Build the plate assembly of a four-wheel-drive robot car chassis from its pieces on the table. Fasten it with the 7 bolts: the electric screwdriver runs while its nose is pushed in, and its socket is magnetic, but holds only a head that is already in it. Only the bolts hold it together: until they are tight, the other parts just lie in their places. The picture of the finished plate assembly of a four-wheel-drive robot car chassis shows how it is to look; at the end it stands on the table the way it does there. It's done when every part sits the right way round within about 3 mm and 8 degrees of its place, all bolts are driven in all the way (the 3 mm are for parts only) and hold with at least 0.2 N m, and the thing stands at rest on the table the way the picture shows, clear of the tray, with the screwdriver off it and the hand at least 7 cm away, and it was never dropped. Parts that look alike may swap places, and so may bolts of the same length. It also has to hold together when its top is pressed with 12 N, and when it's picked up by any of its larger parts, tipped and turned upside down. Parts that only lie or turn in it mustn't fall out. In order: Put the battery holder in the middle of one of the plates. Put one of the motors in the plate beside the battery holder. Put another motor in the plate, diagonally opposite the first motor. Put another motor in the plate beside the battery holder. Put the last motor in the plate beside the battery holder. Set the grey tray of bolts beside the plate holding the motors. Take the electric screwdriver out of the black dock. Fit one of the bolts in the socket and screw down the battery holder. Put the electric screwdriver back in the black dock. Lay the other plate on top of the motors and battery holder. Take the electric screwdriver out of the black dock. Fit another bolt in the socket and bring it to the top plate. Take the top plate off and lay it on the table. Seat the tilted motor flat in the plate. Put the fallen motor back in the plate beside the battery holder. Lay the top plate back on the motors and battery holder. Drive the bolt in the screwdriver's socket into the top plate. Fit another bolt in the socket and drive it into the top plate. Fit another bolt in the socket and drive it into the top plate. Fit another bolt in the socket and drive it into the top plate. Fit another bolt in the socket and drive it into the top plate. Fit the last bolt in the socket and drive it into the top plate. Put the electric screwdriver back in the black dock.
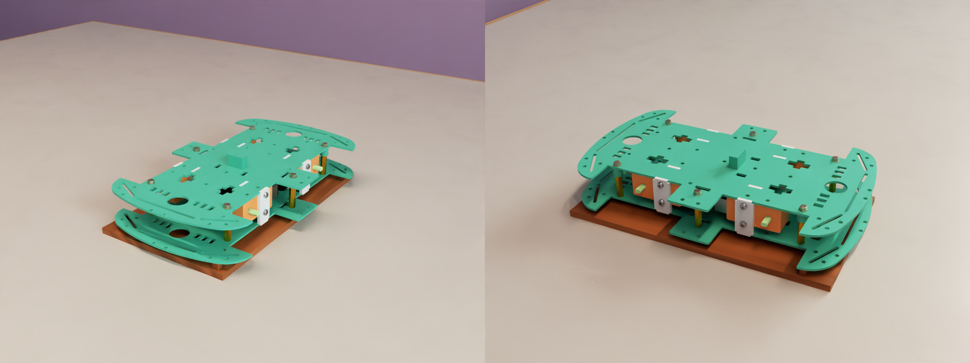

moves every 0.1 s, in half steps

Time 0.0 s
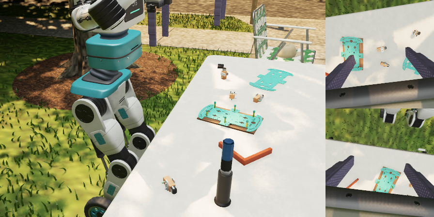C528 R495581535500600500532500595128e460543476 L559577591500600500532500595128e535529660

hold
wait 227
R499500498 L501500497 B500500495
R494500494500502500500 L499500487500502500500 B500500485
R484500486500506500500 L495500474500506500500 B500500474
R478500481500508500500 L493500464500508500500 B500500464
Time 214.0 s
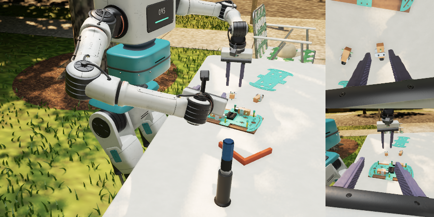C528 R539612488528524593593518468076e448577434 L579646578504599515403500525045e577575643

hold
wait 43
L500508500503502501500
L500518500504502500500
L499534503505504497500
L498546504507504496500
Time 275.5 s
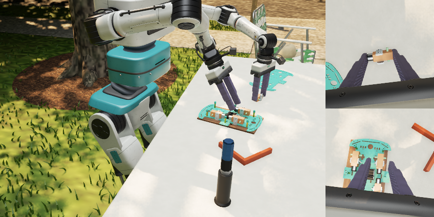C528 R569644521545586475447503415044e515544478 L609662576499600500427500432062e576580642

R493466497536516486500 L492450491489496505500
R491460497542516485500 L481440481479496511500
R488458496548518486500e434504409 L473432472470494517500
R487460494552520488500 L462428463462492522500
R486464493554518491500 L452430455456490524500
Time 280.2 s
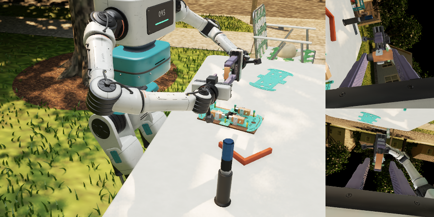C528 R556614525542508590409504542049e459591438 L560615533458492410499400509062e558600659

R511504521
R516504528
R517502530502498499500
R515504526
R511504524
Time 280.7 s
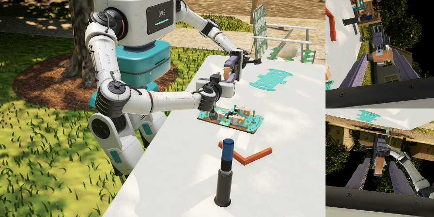C528 R560615532541507591409504541049e465594441 L560615533458492410499400509062e558600659

R507502519
R506500517
R506500513
R504500509
R502500506
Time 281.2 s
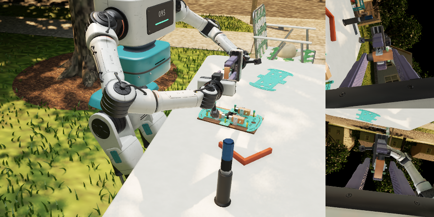C528 R562615536542507591409504541049e468595442 L560615533458492410499400509062e558600659

R502500503
hold
hold
R499500498500500500460
R499500498500500500460
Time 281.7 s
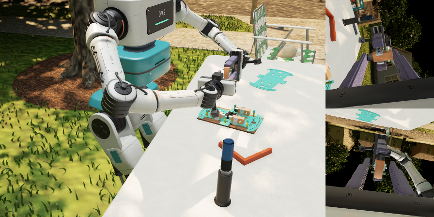C528 R562615536542507591409504541049e468595442 L560615533458492410499400509062e558600659

R500500500500500500460
hold
R502500499500500500468
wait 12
L500500500500500500515
hold
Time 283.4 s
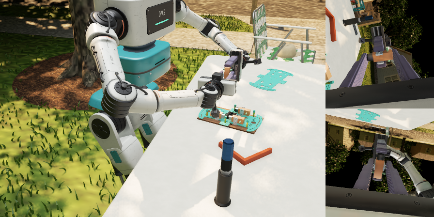C528 R562615536541507591409504541031e468595442 L561615533458492410499400509062e558600659

hold
R500500500
L500500500
hold
L501500502
L504500507
L507500515
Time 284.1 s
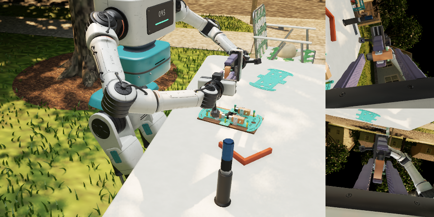C528 R562615536541507591409505541031e468595442 L561615534458492410499400509077e557600660

L511502521
L515504531
L520504539
L523504547
L524506551
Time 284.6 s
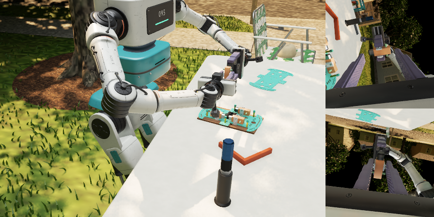C528 R562615536541507591409504541031e468595442 L565616543458492410499400509077e556596664

L521504548
L514502534
L507502519
hold
L501500502
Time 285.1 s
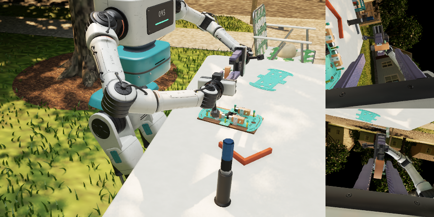C528 R562615536541507591409504541031e468595442 L569616551458492410499400509077e555593667

hold
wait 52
L500500500500500500460
R498500501497500499500 L502500503503500498460
R499502503491500497500 L504500507507500493460
R500504504480498494500 L508500516515502486500
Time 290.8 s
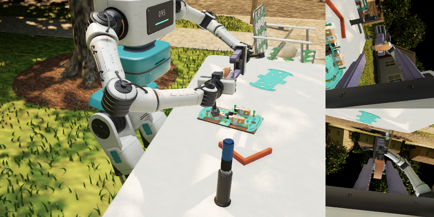C528 R562616537541511590409508541031e468594442 L570616552458498409495400505062e555592668

R500506504467496490500 L513500527524502478460
R502510506458492487500 L519500540533502469460
R502514511450488485500 L525502553538502463477
R501516513447486484500 L531506563540504462500
R503518512448484486500 L535508573541506464500
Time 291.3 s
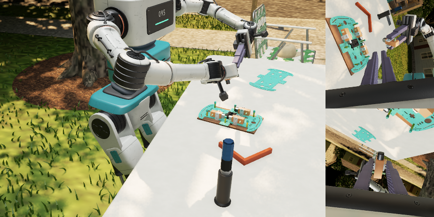C528 R562619540536544582409535522031e478573439 L576617567461541417464411473009e553575675

R505520511449482488500 L539512579541508464500
R503522512447478489500e564398540 L544516586542510466500
R503526512449476490500 L543518589542512466500
R505528511450474492500 L543518589542514466500
R503530512451470494500 L542520587544514469500
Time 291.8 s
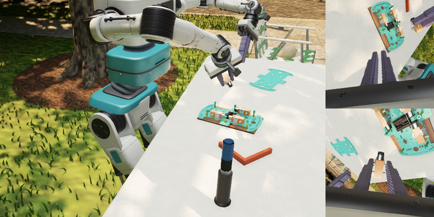C528 R563626543526576560413545480031e496547451 L588622591475580446435444448009e550566678

R501532513452468495500 L542522584544514469500
R502534511455468496500 L540526581545516471500
R501536509457466499500 L537528576547518472500
R503540508456464502500 L534526564543516475500
R503544508457464504500 L526524552538514478500
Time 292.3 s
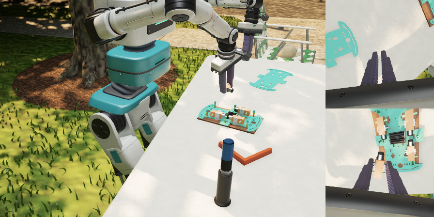C528 R564637545511595528428527436031e511538474 L598628611494599486418487444009e553568677

R500546507459464507500 L518520539531512485500
R498546504463464509500 L511514524521508489500
R498544501470470509500 L505508511511504495500
R500538500478478507500e521538544
R500528500488486503500e515538519
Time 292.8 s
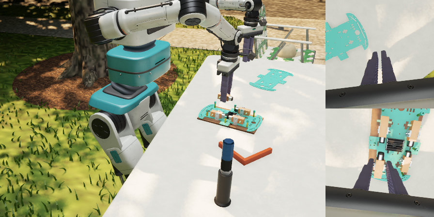C528 R564648546499600502447501415031e521545494 L601631616500600500415500448009e554570675

R501518502494494502500e508528505
R501510502
hold
hold
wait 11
R500502500
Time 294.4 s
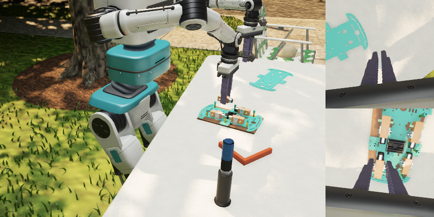C528 R564650546498600500449499414031e522549495 L600631616500600500415500448009e554569675

R500510500500500504500e502522499
R500520500501500509500e506542501
R501528502500500512500
R503530501500500512500 L500498500502500499500
R500524500500500507500
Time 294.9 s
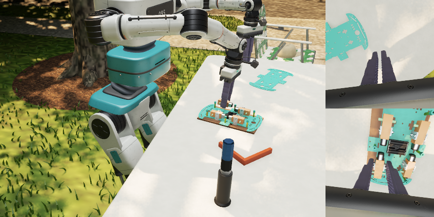C528 R564655546491600500450496414031e523558497 L600631616500600500415500448009e555570675

R498516501499500503500e502522503
R498512501
R500510500e500516496 L500502500
R502508499 Le498496501
Re500514496
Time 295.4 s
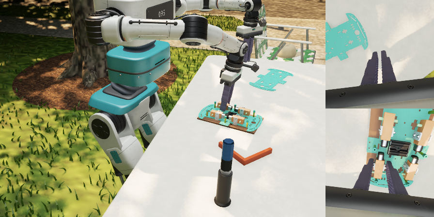C528 R564659547488599500450494414031e524562498 L600631616500600501415500448009e555570675

hold
R500508500
hold
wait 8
R500506500
R499504498
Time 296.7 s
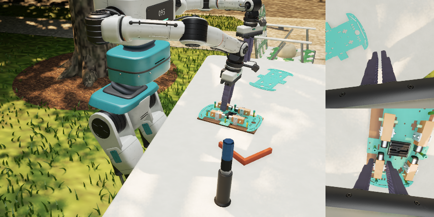C528 R564659546488599500450494414031e523564497 L600631616500600501415500448009e555570675

R499502498
R498502497
hold
R498502497
hold
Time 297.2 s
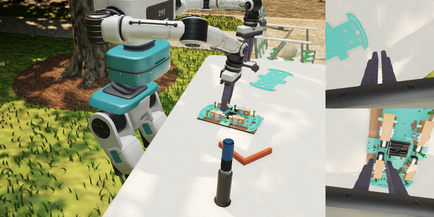C528 R564659546489599500450495414031e523563496 L600631616500600501415500448009e555570675

R498504494502500499500
R498504494505500497500
R500504493505500497500
R502502496506500498500
hold
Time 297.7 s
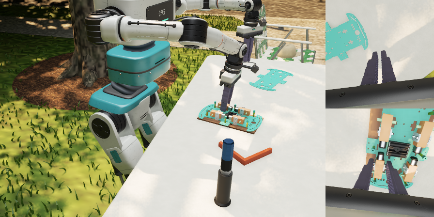C528 R564659546491599504450499414031e522563492 L600631616500600501415500448009e555570675

R502504499498500497500
R502504499496500493500
R500506500495500492500
R497504499494500490500
R497504499495500492500
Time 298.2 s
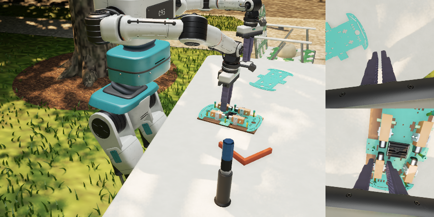C528 R564659546497600501449500414031e522560492 L600631616500600501415500448009e555570675

hold
hold
hold
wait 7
R497504499500500500514
R497504499500500500510
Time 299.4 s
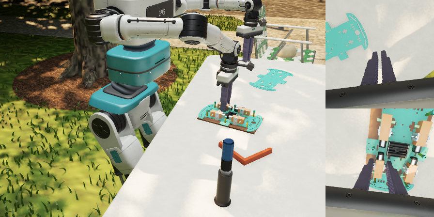C528 R564659546499600501449500414031e522560492 L600631616500600501415500448009e555570675

hold
hold
hold
hold
R501498502
R500494500
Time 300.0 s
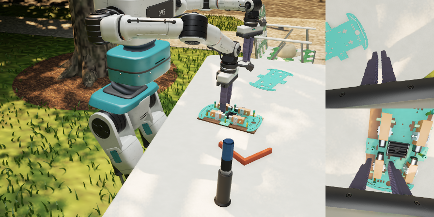C528 R564660546499600500449500414041e522560492 L600631616500600501415500448009e555570675

R500490500
R500484500
R500474500
R500462500
R502454499
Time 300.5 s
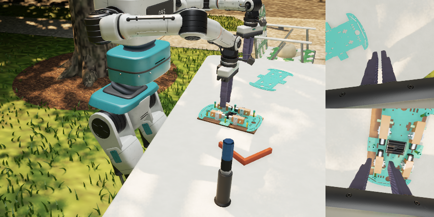C528 R564654546499600501449500414041e522556491 L600631616500600501415500448009e555570675

R501452497
R499456498
R500468500
R501482502
R501492502
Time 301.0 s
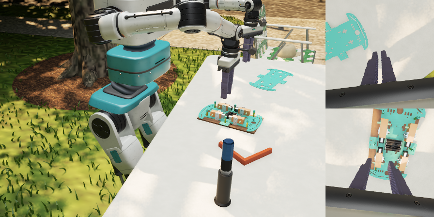C528 R564643545499600500449500414041e521550490 L600631616500600501415500448009e555570675

hold
hold
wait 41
B500500502
R502500506500498500500 L497500509500498500500 B503500514
R504500521500494500500 L489500531500494500500 B507500531
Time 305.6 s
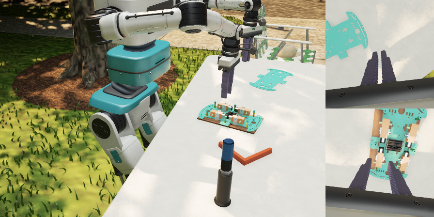C528 R564643546499600500450500413041e523550491 L600631617500600501415500447009e553569677

R506500539498490501500 L480500551498490501500 B511500547
R505500544498488501500 L474500555498488501500 B513501556
R503500534500490500500 L478500543499490498500 B513501556
B510501547
R501500490502502499500 L507500488501502502500 B507500531
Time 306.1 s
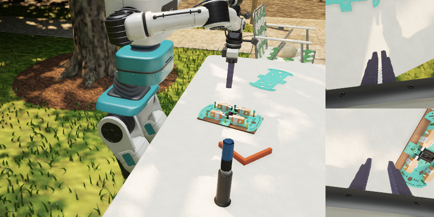C528 R573643573498600500477499403041e543553509 L587631652501600500434501425009e525558694

R502500470502508499500 L524498463501508502500 B503500513
R503500457500512500500 L536500448500512500500
R501500461500512500500 L533500455500512500500
R501500476 L519500474
R500500488500502500500 L509500487
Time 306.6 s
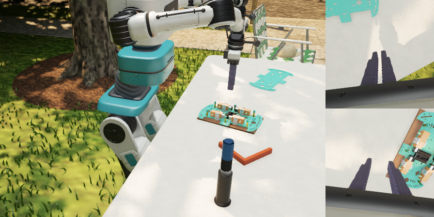C528 R574643566499600500471500404041e545551502 L592631644500600500430500429009e534569690

L504500495500502500500
hold
L500500500
R500500500
hold
L500500500
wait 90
R500500500500500500540
R498498494500500500540
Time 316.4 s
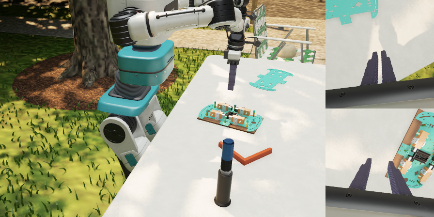C528 R573643566499600500471500404041e545551502 L593631643500600500429500430009e535570690

R495494484499500498540
R489488469498502497540
R483482451498502497540
R477480434500502496540
R472480423498502497537
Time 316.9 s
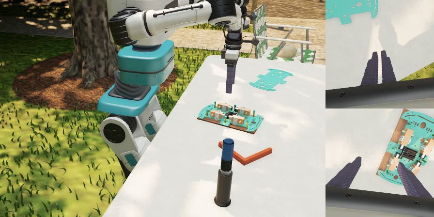C528 R571640557502600499470500405092e542544491 L593631643500600500429500430009e535570690

R470480420498500497500
R471480419498500497500
R470482417498502497500
R470484417496502498500
R469486415496502498500
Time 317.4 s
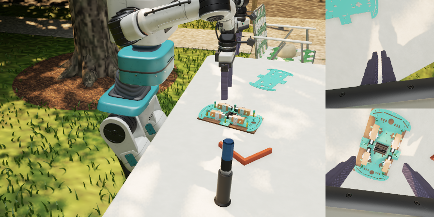C528 R561634532507600498469500405118e533537470 L593631643500600500429500430009e535570690

R468490413496502498500e448480431
R470494412
R471496414498500497500
R470496412498502497500
R467498412496502498500e426500436
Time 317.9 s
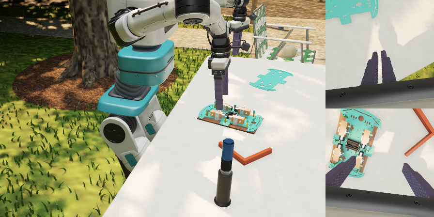C528 R553632508510599496467500405118e515535449 L593631643500600500429500430009e535570690

R469498411
R470498412499502498500e413528435
R470500412498502497500
R468502413e403552446
R469500415496500498500
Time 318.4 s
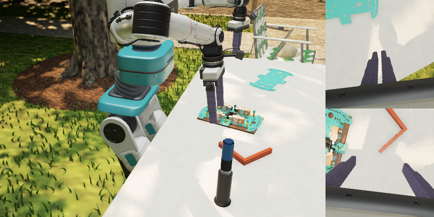C528 R544632484513599495467500406118e490543432 L593631643500600500429500430009e535570690

R471502414496502498500e398558468
R473502413496502498500
R470504412
R471502414498502497500
R469504415498502497500
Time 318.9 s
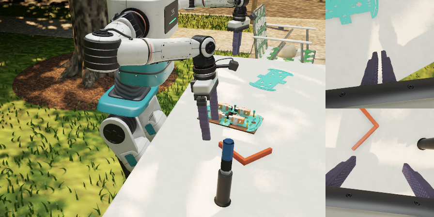C528 R537633462515599494466499406118e461558427 L593631643500600500429500430009e535571690

R470504417498502497500
R469504418
R469504418496502498500
R469506415
R470508412498502497500
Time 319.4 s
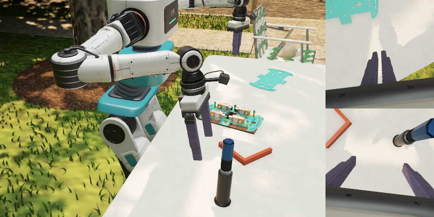C528 R527634437518598492465499406118e440570432 L593631643500600500429500430009e535571690

R470506412498502497500
R470506412498502497500
R467508412498502497500e473518517
R467510412
R470514412496500498500
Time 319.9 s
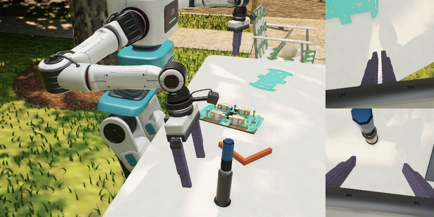C528 R518636412521597492464500407118e431574437 L593631643500600500429500430009e535570690

R471514414495502496500e490510506
R469512415497502495500
R469512415497502495500
R469516415e506502498
R472520416498502497500
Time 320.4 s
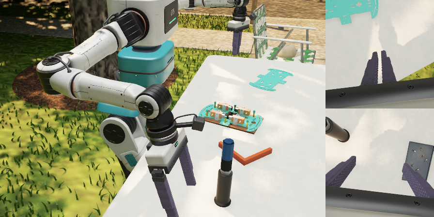C528 R510640388525596490463500407118e431576437 L593631643500600500429500430009e535570690

R473522417497502495500
R472524416497502495500
R474526415497502495500e531490482
R475526421497502495500
R480526432e539470480
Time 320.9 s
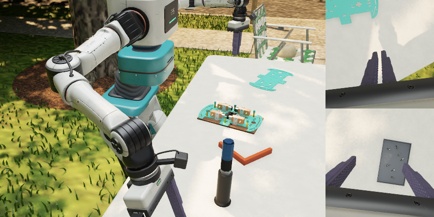C528 R502647365530595489461501408118e438572433 L593631643500600500429500430009e535570690

R485522450496502498500 Le500498500
R489516469
R495506482498502497500
hold
hold
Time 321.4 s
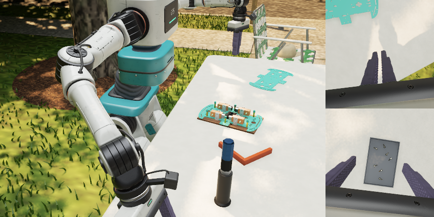C528 R500651357532594487460501408118e445567430 L593631643500600500429500430009e535570690

R500500500
hold
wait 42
R499502498
R496504498
R495504496
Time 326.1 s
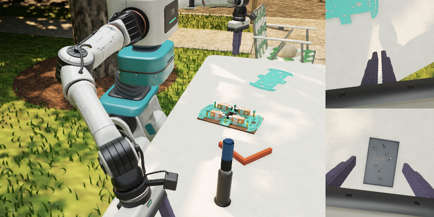C528 R499651357532594487460501408118e445567430 L593631643500600500429500430009e535570690

R493506493
R494508494
R494506494
R497504495
R499502498
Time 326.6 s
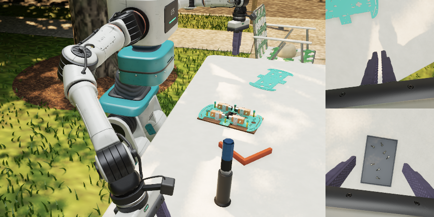C528 R498653356532594487460501408118e447566430 L593631643500600500429500430009e535570690

hold
R500500500
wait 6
R500502500
R502508499
R504516500
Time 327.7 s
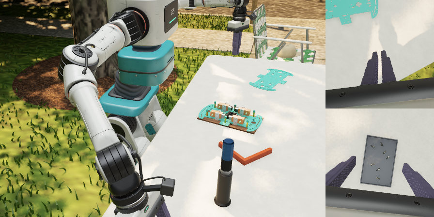C528 R498654355532594487460501408118e448566429 L593631643500600500429500430009e535570690

R506528498
R508534497501502502500
R508532495
R509528496
R508522497e518510498
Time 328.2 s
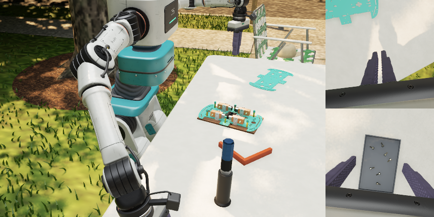C528 R500661355531594487460501409118e457565427 L593631643500600500429500430009e535570690

R505514497 Le500500500
R503508498e507508500
R502506499 Le500496500
hold
hold
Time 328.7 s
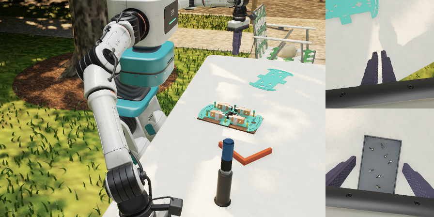C528 R501664354531594487460501409118e460566427 L593631643500600500429500430009e535570690

hold
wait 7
R500502500500500500460
R500502500500500500460
R500502500500500500460
R501502502500500500460
